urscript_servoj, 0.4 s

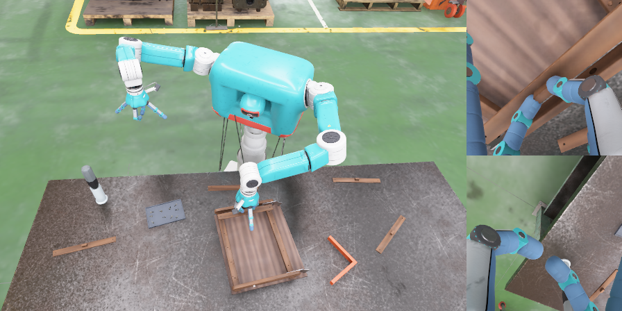R joints 87 79 -57 103 106 -105 28, 440 -347 272, 1 0 -100, 95 31 0, 9, tips 0 -11 111, 97 0 108, 0 11 111, -96 0 108. L joints 94 43 -91 82 -81 75 4, 536 164 80, 2 2 -100, 62 -79 0, 12, tips 0 12 123, 83 0 119, 0 -13 123, -75 0 122. Torso joints 355. Base. Camera 1127 332 1105, -61 -24 -76, -42 91 4
servoj([1.5201, 1.3822, -1.0027, 1.7928, 1.8534, -1.8296, 0.4966]) # right
rq_move(237) # right
set_thumb([0.000, -0.011, 0.111]) # right
set_index([0.097, 0.000, 0.108]) # right
set_middle([0.000, 0.011, 0.111]) # right
set_ring([-0.096, 0.000, 0.108]) # right
servoj([1.6379, 0.7511, -1.5869, 1.4281, -1.4199, 1.3123, 0.0741]) # left
rq_move(230) # left
set_thumb([0.000, 0.012, 0.123]) # left
set_index([0.083, 0.000, 0.119]) # left
set_middle([0.000, -0.013, 0.123]) # left
set_ring([-0.075, 0.000, 0.122]) # left
set_torso([0.355])
set_base([0.000, 0.000, 0.0000])

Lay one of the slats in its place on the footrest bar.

rq_move(236) # right
set_thumb([0.000, -0.012, 0.111]) # right
set_index([0.096, 0.000, 0.109]) # right
servoj([1.6039, 0.7420, -1.6001, 1.4252, -1.4472, 1.2793, 0.0763]) # left
rq_move(255) # left
set_thumb([0.000, -0.001, 0.115]) # left
set_index([0.084, 0.000, 0.117]) # left
set_middle([0.000, 0.005, 0.112]) # left
set_base([0.000, 0.000, 0.0002])
